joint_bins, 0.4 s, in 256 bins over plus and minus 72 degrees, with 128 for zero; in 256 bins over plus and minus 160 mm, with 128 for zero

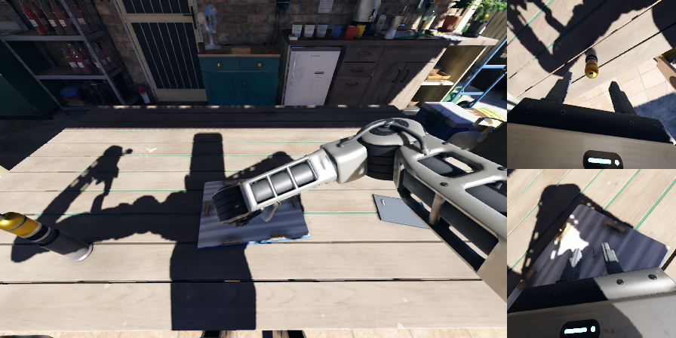R joints 79 3 -112 102 -133 107 144, 407 -44 49, 55 -44 -71, -62 -78 0, 38. L joints 124 105 -99 120 -85 115 -27, 257 460 241, -1 0 -100, -69 -72 0, 68. Torso joints 370. Base. Head 1 47. Camera 120 1 482, 68 1 -73, 2 -100 0

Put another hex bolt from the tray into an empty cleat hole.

128 126 125 124 130 125 131 29 128 128 128 128 128 128 128 158 127 128 128 128 128 128
